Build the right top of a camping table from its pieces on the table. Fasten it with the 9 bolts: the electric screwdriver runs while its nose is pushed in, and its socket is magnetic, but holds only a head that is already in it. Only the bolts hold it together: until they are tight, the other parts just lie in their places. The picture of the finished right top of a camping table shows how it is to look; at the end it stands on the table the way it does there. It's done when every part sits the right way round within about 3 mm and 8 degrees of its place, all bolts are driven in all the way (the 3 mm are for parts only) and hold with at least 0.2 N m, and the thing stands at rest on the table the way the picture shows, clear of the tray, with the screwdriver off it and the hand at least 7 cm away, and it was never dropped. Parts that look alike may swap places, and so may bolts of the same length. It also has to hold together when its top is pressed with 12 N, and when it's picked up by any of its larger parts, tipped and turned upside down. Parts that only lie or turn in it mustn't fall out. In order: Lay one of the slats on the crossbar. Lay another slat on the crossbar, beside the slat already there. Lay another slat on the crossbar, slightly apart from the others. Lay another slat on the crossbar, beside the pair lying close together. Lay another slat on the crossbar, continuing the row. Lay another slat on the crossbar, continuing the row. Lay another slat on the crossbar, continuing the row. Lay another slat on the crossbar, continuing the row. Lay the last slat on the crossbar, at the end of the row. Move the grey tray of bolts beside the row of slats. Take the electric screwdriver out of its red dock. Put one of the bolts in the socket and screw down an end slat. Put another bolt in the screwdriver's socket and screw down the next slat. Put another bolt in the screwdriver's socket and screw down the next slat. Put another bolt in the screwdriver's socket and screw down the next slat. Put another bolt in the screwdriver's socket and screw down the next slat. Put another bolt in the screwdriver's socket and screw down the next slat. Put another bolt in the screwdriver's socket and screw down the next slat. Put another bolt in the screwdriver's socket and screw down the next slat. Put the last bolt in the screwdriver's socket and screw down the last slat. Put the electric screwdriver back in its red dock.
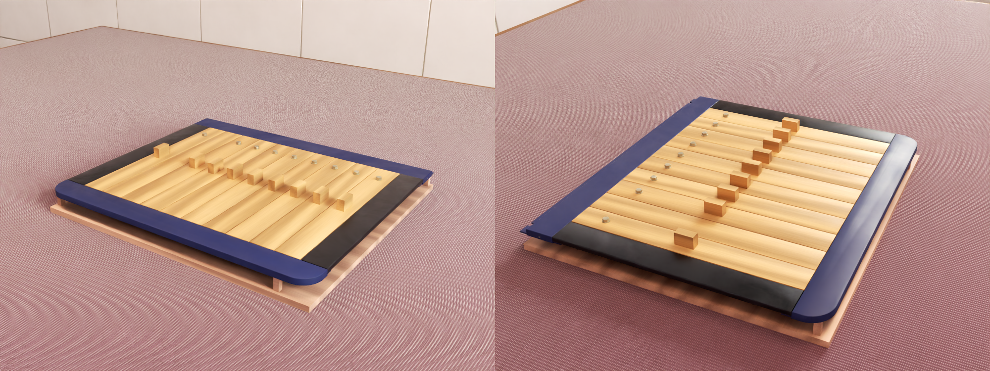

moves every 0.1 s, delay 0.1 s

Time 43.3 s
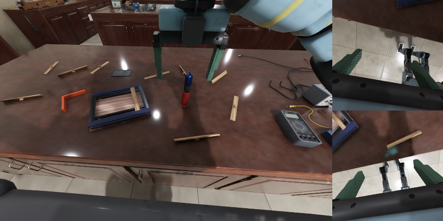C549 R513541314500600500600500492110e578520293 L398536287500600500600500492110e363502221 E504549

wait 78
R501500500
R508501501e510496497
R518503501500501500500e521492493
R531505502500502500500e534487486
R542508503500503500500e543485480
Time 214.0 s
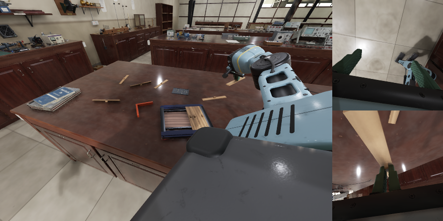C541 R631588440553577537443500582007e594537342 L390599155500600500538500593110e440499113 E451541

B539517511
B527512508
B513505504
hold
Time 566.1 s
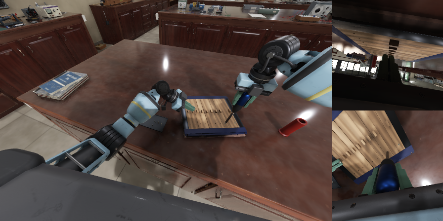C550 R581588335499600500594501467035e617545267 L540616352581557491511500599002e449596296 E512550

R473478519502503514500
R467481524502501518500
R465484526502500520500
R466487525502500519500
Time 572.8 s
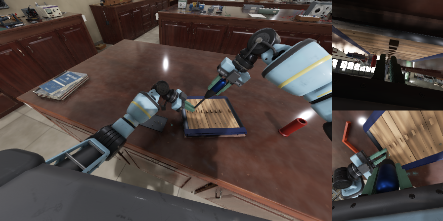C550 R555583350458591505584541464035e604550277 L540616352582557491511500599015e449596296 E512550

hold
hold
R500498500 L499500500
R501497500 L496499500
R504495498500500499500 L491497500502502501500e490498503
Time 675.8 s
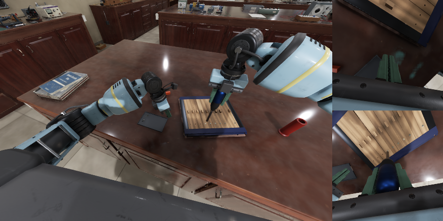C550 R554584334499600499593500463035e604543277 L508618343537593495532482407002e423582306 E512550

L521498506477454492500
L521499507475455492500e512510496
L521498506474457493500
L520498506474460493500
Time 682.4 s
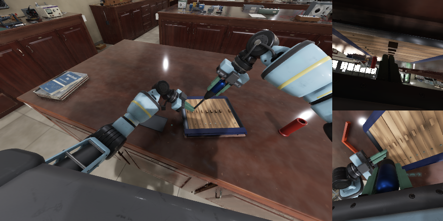C550 R554584351458591505584541464035e604550277 L539617352581558490512500599002e449595297 E512550

R500500500
R500499499
R501498499
R500498500
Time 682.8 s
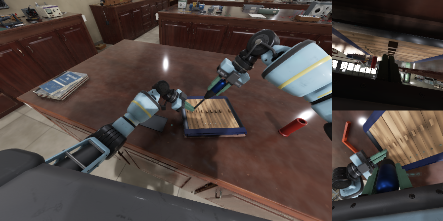C550 R555583350458591505584541464035e604550277 L540617352581558490512500599002e449595297 E512550

R500499500
hold
hold
hold
hold
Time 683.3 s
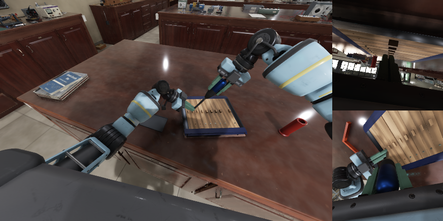C550 R555583350458591505584541464035e604549277 L540616352581558490512500599002e449595297 E512550

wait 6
L500499500500500499514
L500499500500500499512
L500500499
R500498500
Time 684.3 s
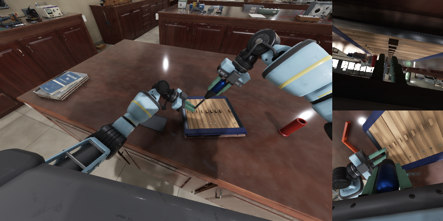C550 R555583350458591505584541464035e604550277 L540615353582557490512500599014e449595297 E512550

hold
hold
L499500500
R501497500 L496499501
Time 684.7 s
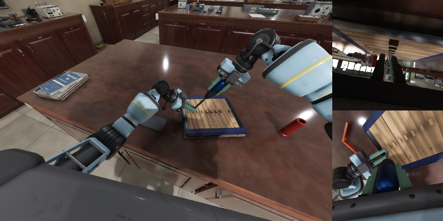C550 R555583350458591505584541464035e604550277 L540616352582557490512500599014e449595297 E512550

R501496499 L492497501501500501500
R501493496500500497500 L482497500507505503500
R500490491499500493500 L472497499514511505503
R494491483498500487500 L464500497523519508500
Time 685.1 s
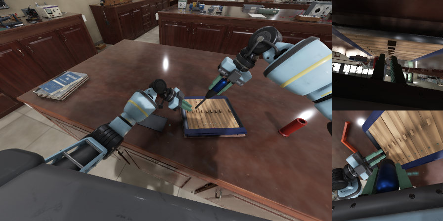C550 R555581349461592505585538464035e604549277 L534615353579560490517493598014e446596297 E512550

R488494476498500481500 L460503495531527512495
R485498473498500479500 L458504494534533514500
R486500474497500480500 L457504494533537514500
R490507481497500485500 L458504494530539515500
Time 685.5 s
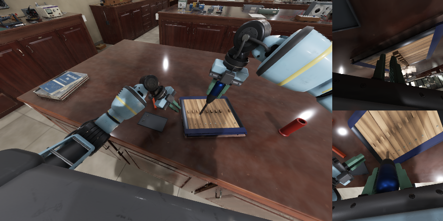C550 R550580339488599502592512463035e603543278 L517616351563577492559459570011e434594299 E512550

R493512490499500491500 L458503494528541516500
R497512495 L458503494524542516500
R499508498 L458503494521544516500e474481506
R500504500499500500500 L456502494519548516500
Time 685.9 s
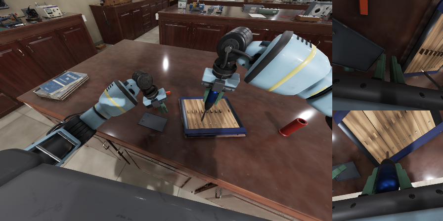C550 R548584335500600500593500463035e600542280 L498617348539592495592461503011e422588302 E512550

L454503493516550517500
L455503493512548518500
L459504494509545517500
L469508496505535513500
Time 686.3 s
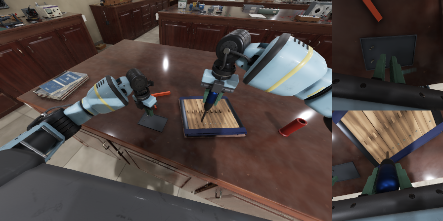C550 R548585335500600499593500463035e600543280 L479619346511599499574491434011e411580304 E512550

L479514497502523509500
L490514498501512505500
L497512499
L500507500
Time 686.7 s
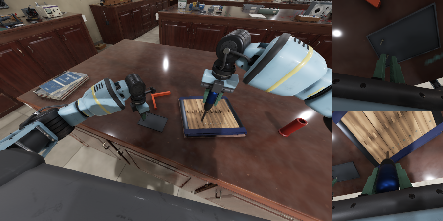C550 R548585335500600499593500463035e600543280 L471624345500600501551501414011e407578303 E512550

hold
hold
hold
hold
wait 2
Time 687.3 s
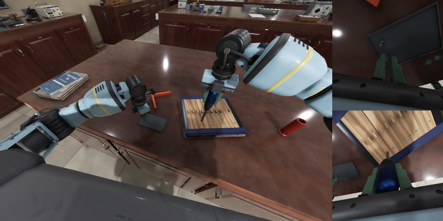C550 R548585335500600499593500463035e600543280 L471625345499600501551501414011e407579303 E512550

hold
hold
hold
hold
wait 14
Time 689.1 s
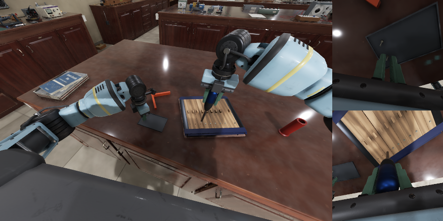C550 R548585335500600499593500463035e600543280 L471625345500600501551501414011e407579303 E512550

hold
hold
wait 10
R500500499 L504500506500504500500
L508500515499509500500
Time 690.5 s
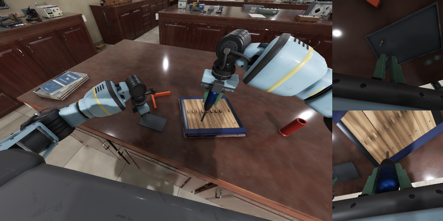C550 R548585335500600499593500463035e600543280 L471625345499600501551501414011e407579303 E512550

R500502499 L511499520499512499500
R500503499 L511499519500512499500
R500503498 L507499512501508500500
R500502499 L502499505
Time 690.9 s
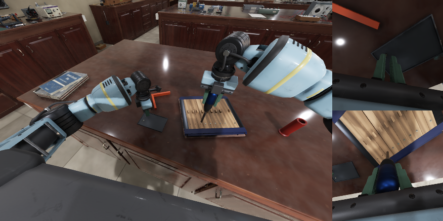C550 R548587334500600499593500463035e600544280 L475625353500600500536499407011e413577306 E512550

L500499501500501500500
R499500500 L500500500
R499501500
R500501500
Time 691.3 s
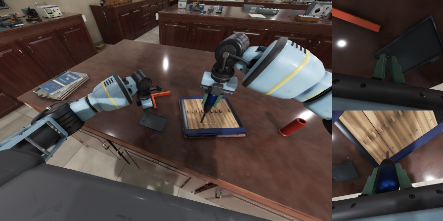C550 R548587334500600499593500463035e600544280 L476625353500600500534500406011e415576307 E512550

R500501500
R500501500
hold
R500500500
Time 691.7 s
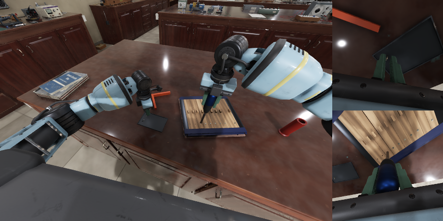C550 R547588334500600499593500463035e600545280 L476625353500600500534500406011e415576307 E512550

hold
hold
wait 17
L499503500
R501499499 L499506499
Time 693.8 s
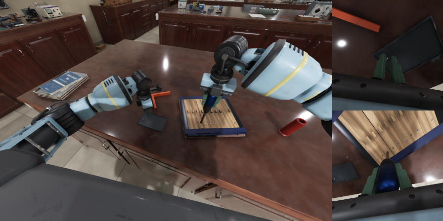C550 R547589334500600499593500463035e600545280 L476625353500600500534500406011e415576307 E512550

L498509499501499500500
R500500500 L498511499
R500501500 L499510499
R500501500 L500506500
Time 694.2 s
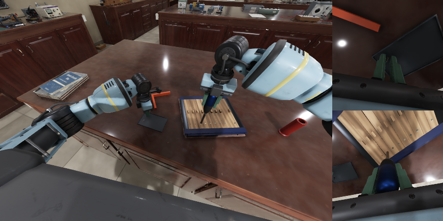C550 R548589334500600499593500463035e600545279 L475629353500600501535500406011e414578306 E512550

R500501500 L500502500
R500502500 L500501500
R500503500
R500504500
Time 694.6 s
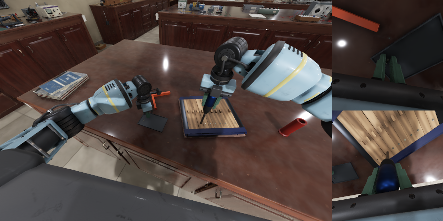C550 R548590334500600499593500463035e600545279 L475630353500600501535500406011e414579305 E512550

L500501500500500500497
hold
L500501500500500500497
hold
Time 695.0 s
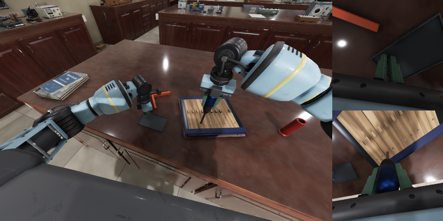C550 R548590334500600499593500463035e600546280 L475630353500600501535501406007e414579306 E512550

R500504500
hold
hold
hold
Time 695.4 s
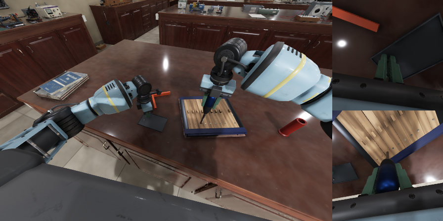C550 R548590334500600499593500463035e600546280 L475630353500600501535500406006e414579306 E512550

R500504499
R501504499
R501504500500500500500
hold
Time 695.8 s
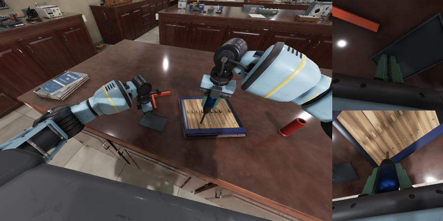C550 R548590334500600500593500463035e601546279 L475630353500600501535500406006e414579306 E512550

hold
R500505500
hold
hold
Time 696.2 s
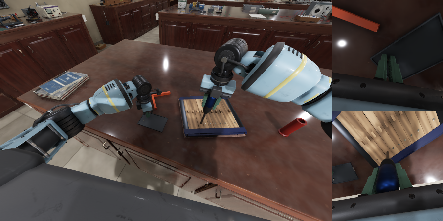C550 R548590334500600499593500463035e601546279 L475630353500600501535500406006e414579306 E512550

hold
hold
R500505500
hold
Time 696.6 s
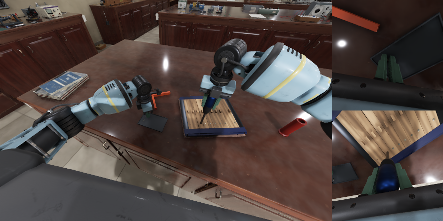C550 R548590334500600499593500463035e601546279 L475630353500600501535500406006e414579306 E512550

hold
hold
hold
hold
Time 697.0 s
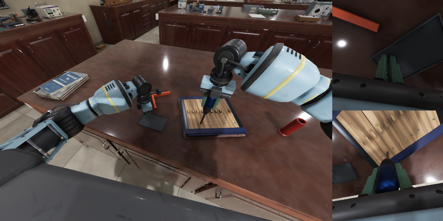C550 R548591334500600499593500463035e601546279 L475630353500600501535500406006e414579306 E512550

R501505500
hold
hold
hold
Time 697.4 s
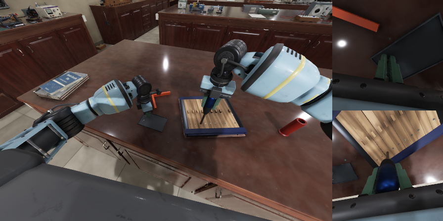C550 R548591334500600499593500463035e601546279 L475630353500600501535500406006e414579306 E512550

hold
R500505500
hold
hold
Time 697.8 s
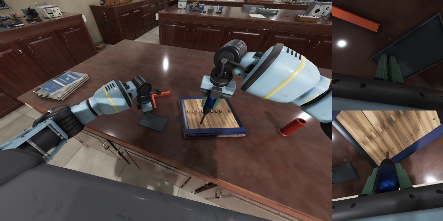C550 R548591334500600499593500463035e601546279 L475630353500600501535500406006e414579306 E512550

hold
R500505500
hold
hold
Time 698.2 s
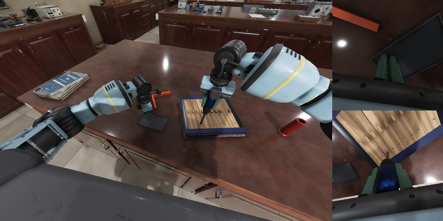C550 R548591334500600499593500463035e601546279 L475630353500600501535500406006e414579306 E512550

hold
hold
R501505500
hold
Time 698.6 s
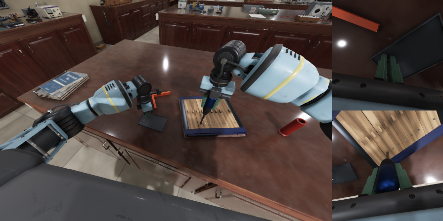C550 R548591334500600499593500463035e601546279 L475630353500600501535500406006e414579306 E512550

hold
hold
hold
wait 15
R500504500 L500499501
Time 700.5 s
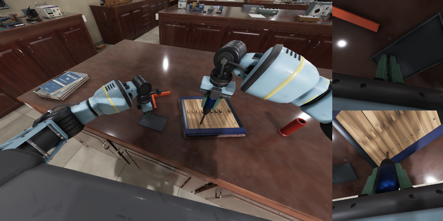C550 R548592334500600499593500463035e601546279 L475630353500600501535501406006e414579306 E512550

R500502500 L500496501
R500501500 L500493500500506500500e498493503
R501500500500499500500 L501493499500515500500
R501499500500497500500 L502495498500525500500
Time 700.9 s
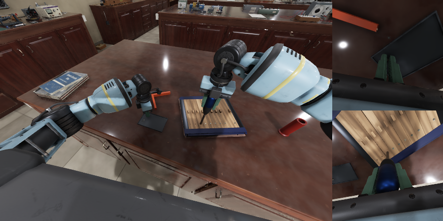C550 R548591334500600499593500463035e601546279 L475628353500600501528501404006e414578306 E512550

R500498500500496499500 L502499498500531501500
R500497500500497499500 L502502498500528500500
R500495500 L502505498500519500500
R501494500500499500500 L501506499500509500500
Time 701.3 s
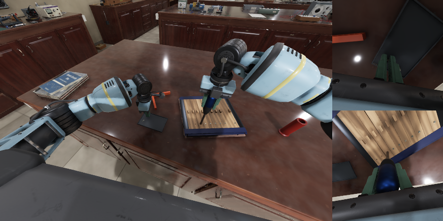C550 R548591334500600499594500467035e601546279 L476628352500600501492501400006e413576307 E512550

L500505500
L500504500
hold
L500501500500500500500
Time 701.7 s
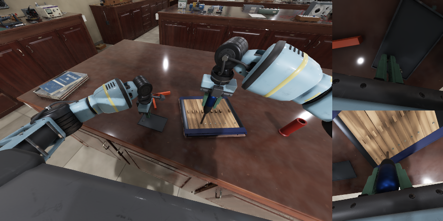C550 R548589334500600499595500468035e601545279 L476630352500600501484501401006e413576306 E512550

L500500500500500500505
hold
hold
hold
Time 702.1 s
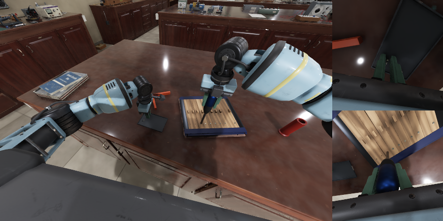C550 R548589334500600499595500468035e601545279 L476630352500600501484501401011e413576306 E512550

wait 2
L500499499
L499495500500499500500
L499490500500497500500
L499488500500486500500
L499489500500472500500
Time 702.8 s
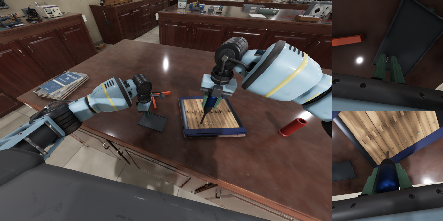C550 R548589334500600499595500468035e601545279 L476627352500600501488501401011e413576307 E512550

L498493500500460500500
L498496500500451500500e501504499
L498498500500445500500
L498499500500444500500
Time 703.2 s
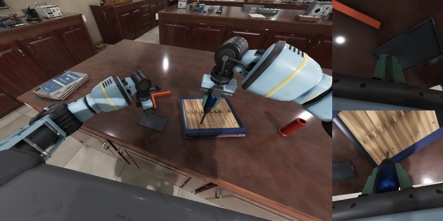C550 R548589334500600499595500468035e601545279 L475624352500600501550501413011e413576306 E512550

L498500500499444500500
L498499500500445500500
L498499500500447500500e502507497
Re500496500 L498499500500448500500
